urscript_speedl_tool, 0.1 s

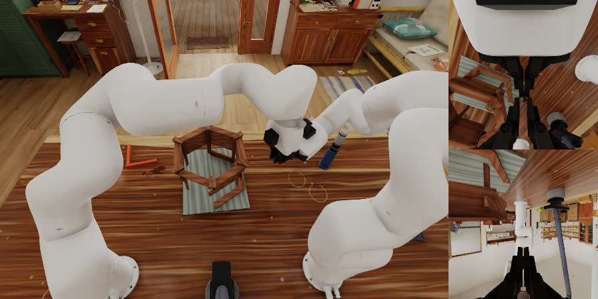R 195 567 441, -80 31 -51, 53 -1 -85, 2. L 164 531 422, 0 100 0, 53 0 -85, 11. Camera 804, 0 77 64, 100 0 0

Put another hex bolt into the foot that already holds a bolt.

speedl(in_tool([0.000, 0.000, 0.000, 0.00, 0.00, 0.00]), a=5) # right
rq_move(255) # right
speedl(in_tool([0.000, 0.000, 0.000, -0.01, -0.04, 0.00]), a=5) # left
rq_move(255) # left
